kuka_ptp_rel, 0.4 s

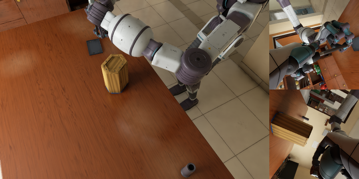R joints 86 68 -72 113 -4 19 -5, 742 -160 245, 89 43 -14, -42 90 11, 0, tips 24 50 133, 28 65 135, 9 56 78. L joints 114 24 -77 88 -52 44 54, 777 -215 375, 54 -74 -40, 83 56 9, 0, tips 85 -117 98, 32 -42 86, 7 -40 72. Torso joints 414. Base. Camera 962 710 1008, -26 -49 -83, -89 46 1

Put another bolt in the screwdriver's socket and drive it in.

R: PTP_REL {A1 -0.23, A2 0.26, A3 0.21, A4 0.42, A5 0.14, A6 -0.39, A7 -0.10}
